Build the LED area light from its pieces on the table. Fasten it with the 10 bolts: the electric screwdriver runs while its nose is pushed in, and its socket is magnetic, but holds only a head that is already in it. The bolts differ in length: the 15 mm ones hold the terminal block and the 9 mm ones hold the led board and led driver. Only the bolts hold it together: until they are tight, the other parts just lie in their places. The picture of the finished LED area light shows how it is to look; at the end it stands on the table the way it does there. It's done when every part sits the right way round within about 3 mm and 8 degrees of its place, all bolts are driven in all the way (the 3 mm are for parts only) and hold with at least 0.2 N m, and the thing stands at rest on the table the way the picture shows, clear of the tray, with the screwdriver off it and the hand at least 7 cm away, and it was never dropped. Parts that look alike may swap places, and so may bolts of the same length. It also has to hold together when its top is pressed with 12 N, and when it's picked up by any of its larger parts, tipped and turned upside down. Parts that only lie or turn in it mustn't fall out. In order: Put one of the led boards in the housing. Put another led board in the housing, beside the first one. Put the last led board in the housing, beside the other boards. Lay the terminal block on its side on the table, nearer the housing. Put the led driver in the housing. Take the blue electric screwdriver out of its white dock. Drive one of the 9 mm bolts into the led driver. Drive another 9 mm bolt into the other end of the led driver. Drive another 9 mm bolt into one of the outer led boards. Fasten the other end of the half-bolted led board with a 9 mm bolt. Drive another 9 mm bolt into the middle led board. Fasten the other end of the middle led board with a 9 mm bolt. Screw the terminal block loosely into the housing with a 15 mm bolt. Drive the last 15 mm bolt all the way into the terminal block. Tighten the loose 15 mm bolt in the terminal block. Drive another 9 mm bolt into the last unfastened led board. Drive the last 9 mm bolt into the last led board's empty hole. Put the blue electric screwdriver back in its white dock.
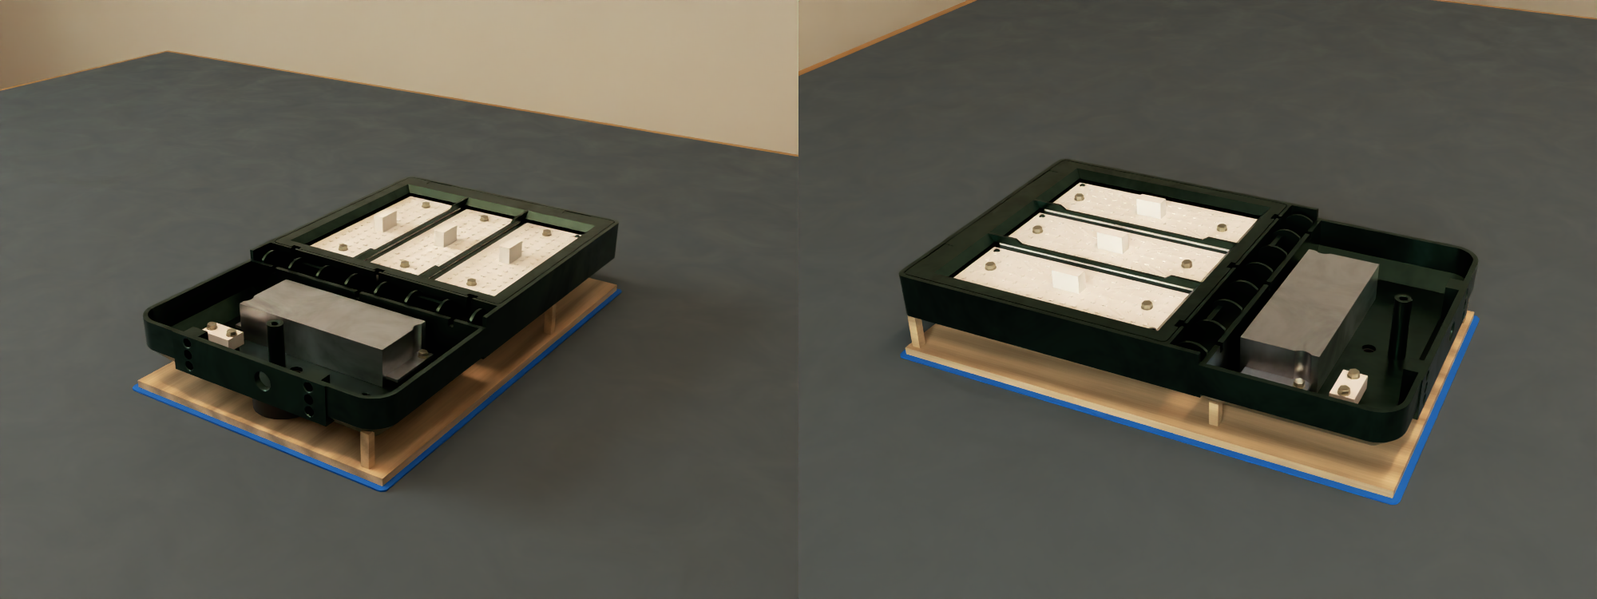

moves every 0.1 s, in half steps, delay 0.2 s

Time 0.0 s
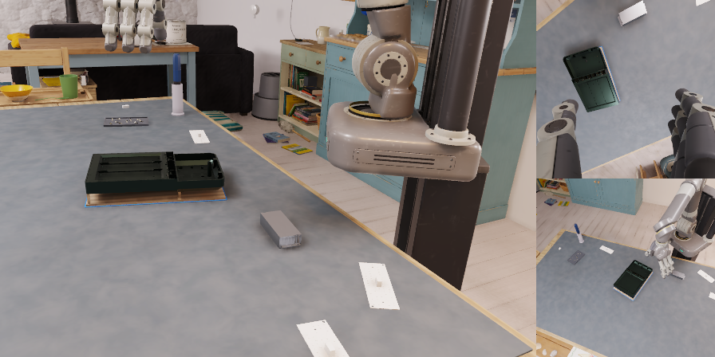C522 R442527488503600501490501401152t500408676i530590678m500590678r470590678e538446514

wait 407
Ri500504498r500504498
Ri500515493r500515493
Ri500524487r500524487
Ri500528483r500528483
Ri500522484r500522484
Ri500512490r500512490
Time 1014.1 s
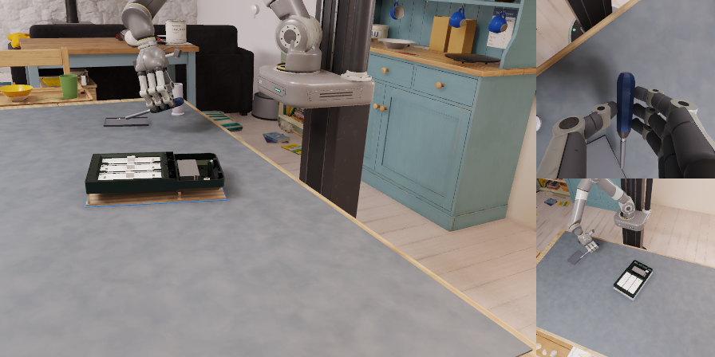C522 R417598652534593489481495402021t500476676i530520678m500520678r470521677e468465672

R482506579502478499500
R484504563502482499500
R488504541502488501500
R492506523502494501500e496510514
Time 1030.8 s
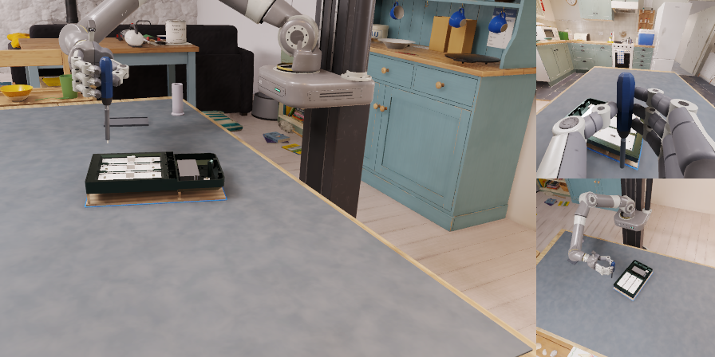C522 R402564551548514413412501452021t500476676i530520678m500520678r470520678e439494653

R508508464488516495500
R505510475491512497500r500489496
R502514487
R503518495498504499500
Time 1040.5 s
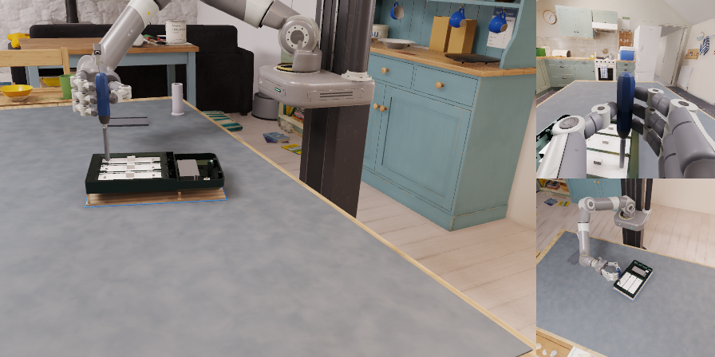C522 R403573541536501407407500464021t500476676i530520678m500520678r470520677e435502653

R500510500
hold
R500512500
hold
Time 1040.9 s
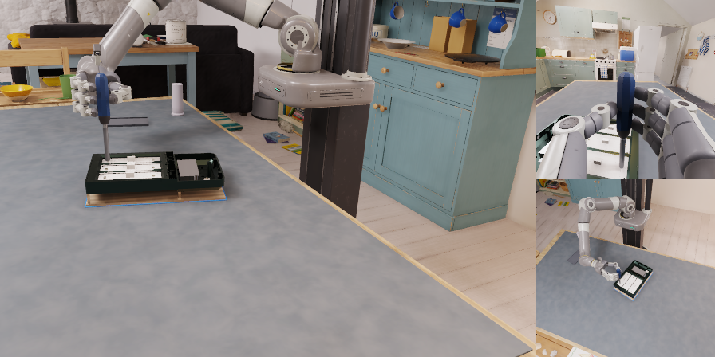C522 R403573541536501407407500464021t500476676i530520678m500520678r470520677e435503653

hold
R502512501
hold
hold
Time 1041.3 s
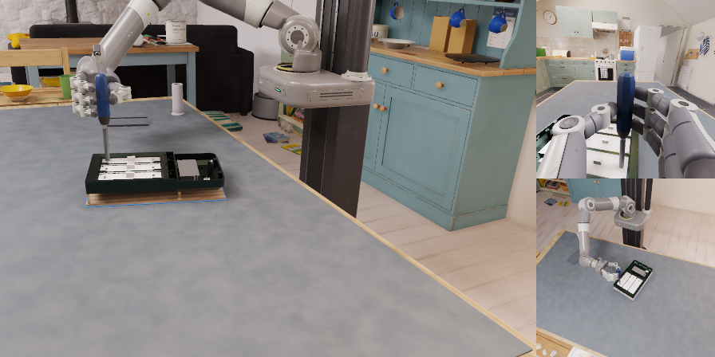C522 R403573541537501407407501463021t500476676i530520678m500520678r470520677e435503653

hold
hold
R501512502
hold
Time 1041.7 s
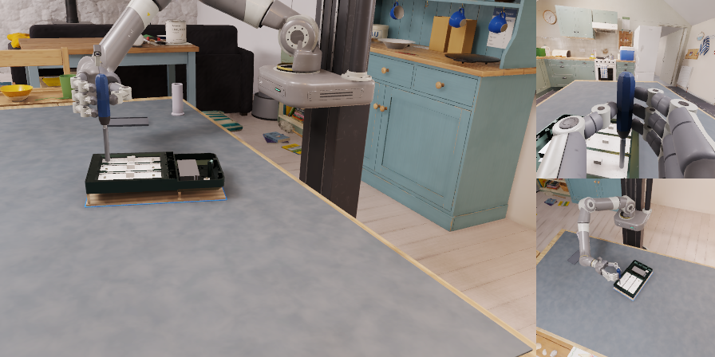C522 R403573541536501407407500464021t500476676i530520678m500520678r470520677e435503653

hold
R500512500
hold
hold
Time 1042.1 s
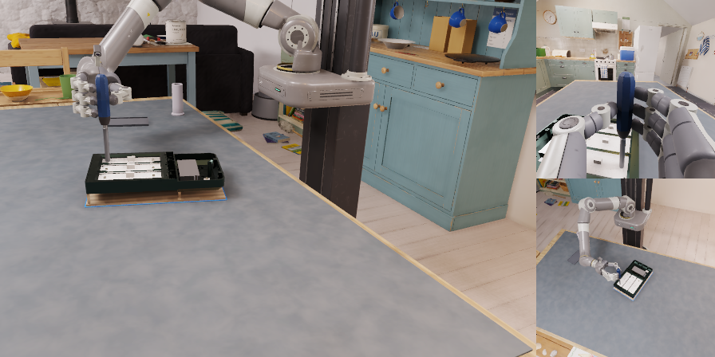C522 R403574541536501407407500464021t500476676i530520678m500520678r470520677e435503653

R501512502
hold
hold
hold
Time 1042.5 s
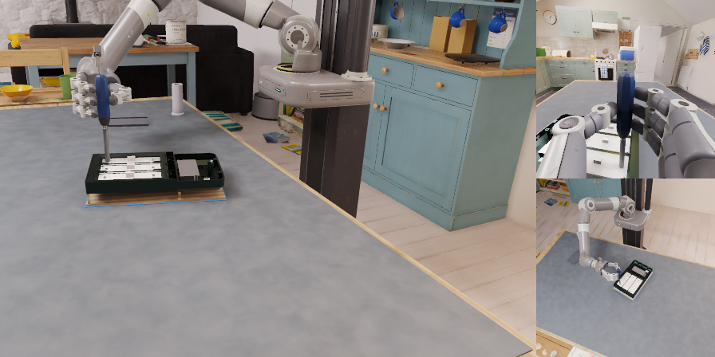C522 R403574541537501407407501464021t500476676i530520678m500520678r470520677e435503653

R502512501
hold
R500512500
Rt500518493i500488495m500485494
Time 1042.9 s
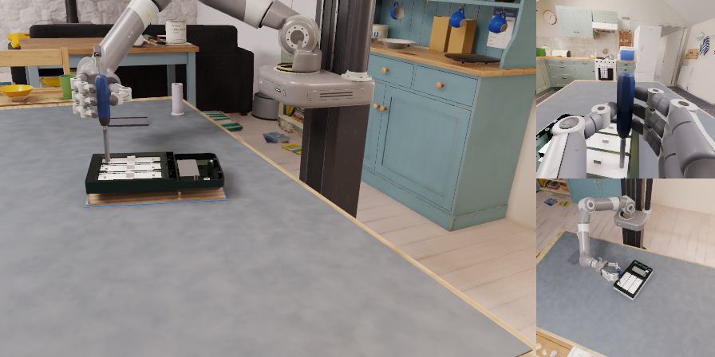C522 R404574541537501407407500463021t500477675i530521679m500521678r470521678e435503653

Rt500516495i500486495r500486495
R501512502t500518494r500488496
Rt500519493i500489496m500486495r500490496
Rm500487496r500490497
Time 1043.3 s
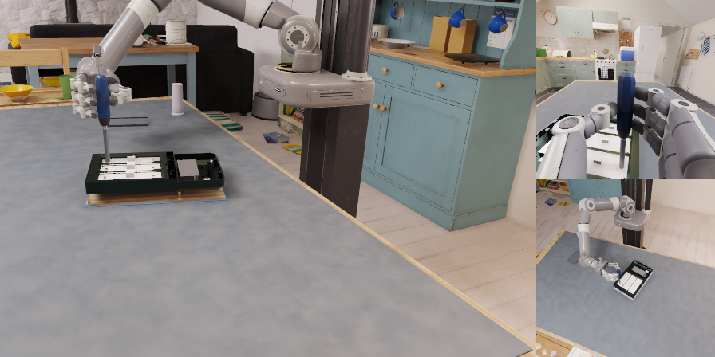C522 R403574541537501407407501463021t500475676i530520678m500520678r470520677e435503653

Re493534546
hold
hold
hold
